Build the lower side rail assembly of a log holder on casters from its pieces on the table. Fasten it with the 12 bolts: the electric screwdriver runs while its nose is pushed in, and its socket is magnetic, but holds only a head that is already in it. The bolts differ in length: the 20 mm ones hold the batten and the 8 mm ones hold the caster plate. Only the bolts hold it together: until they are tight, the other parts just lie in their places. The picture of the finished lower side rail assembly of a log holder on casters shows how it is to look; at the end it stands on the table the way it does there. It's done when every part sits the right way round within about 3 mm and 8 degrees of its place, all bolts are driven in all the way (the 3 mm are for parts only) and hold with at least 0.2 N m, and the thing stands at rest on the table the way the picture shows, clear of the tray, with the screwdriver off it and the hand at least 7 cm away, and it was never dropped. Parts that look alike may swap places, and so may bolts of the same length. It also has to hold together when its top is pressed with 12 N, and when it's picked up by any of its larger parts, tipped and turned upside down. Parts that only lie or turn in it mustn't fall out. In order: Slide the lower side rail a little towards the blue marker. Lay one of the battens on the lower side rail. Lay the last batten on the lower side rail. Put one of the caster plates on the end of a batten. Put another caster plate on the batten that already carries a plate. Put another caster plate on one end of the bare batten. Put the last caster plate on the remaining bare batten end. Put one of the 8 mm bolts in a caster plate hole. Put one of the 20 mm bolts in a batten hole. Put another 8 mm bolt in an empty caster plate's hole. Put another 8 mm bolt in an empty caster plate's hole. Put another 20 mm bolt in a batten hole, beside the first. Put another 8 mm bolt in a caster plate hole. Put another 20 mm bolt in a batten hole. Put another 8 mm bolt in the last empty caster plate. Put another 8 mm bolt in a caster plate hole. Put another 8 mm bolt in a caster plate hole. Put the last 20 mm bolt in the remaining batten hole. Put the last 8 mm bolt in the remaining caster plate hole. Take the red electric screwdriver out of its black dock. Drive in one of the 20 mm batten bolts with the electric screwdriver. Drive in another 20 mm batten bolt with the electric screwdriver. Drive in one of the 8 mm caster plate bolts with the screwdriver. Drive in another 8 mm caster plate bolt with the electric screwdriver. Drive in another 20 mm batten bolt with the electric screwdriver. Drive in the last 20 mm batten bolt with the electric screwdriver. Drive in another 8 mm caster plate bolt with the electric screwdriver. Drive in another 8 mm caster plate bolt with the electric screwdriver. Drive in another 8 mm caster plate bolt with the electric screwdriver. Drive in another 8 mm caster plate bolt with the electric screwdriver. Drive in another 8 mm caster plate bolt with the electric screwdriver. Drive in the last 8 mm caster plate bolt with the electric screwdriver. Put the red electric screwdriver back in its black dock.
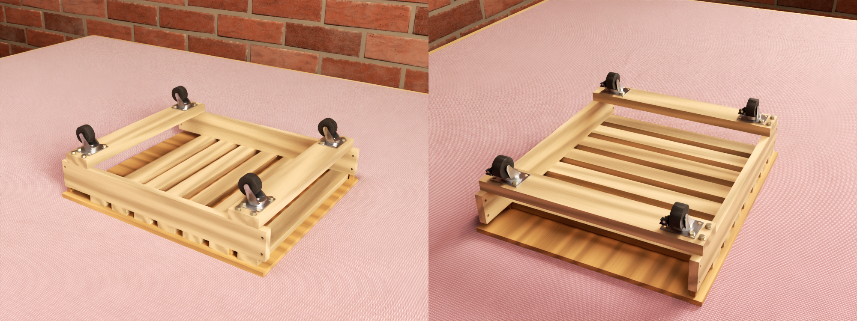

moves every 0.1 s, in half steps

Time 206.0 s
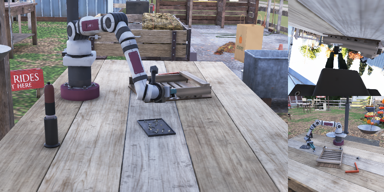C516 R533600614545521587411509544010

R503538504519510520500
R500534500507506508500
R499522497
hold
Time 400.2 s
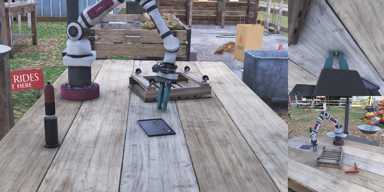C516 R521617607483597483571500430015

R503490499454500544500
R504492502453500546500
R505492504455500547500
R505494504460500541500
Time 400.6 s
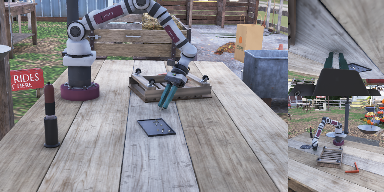C516 R522614607454576454571500430015

R505496504469500532500
R503498504479500521500
R501500503
hold
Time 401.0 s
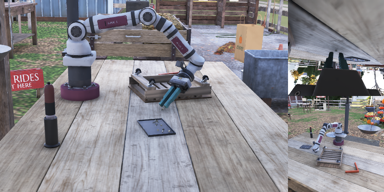C516 R523614608443559443571500429015

hold
hold
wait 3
R500500500499500502500
hold
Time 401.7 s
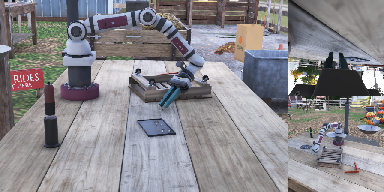C516 R523614608443559443571500429015

R500502500
R499506497
R495508496
R495510496
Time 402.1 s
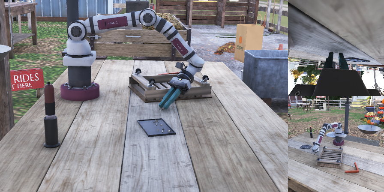C516 R522615607443559443571500429015

R496508498
R498504499
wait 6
R500500500500500500491
hold
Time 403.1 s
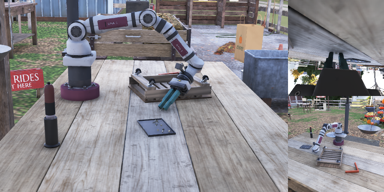C516 R522616607443559443571500429015

hold
hold
hold
hold
R500500500500500500497
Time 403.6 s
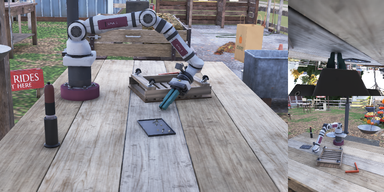C516 R522616607443559443571500429007

hold
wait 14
R500494500
R502482501499500497500
R513472511495500491500
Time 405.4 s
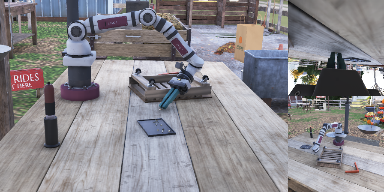C516 R522614607443559442571499429006

R529464528490500479500
R545462544485502466500
R555462560483506454500
R559462571484508447500
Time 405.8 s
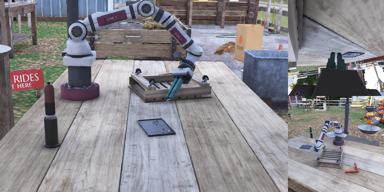C516 R531606616457565437567476430006

R560460578489508446500
R557460584493510445500
R552462586495510446500
R545468589500512446500
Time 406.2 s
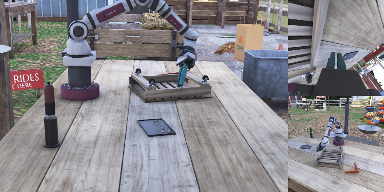C516 R542598634481573434546447429006

R539474593506514447500
R534478599510514449500
R528482601513514451500
R526484602517516452500
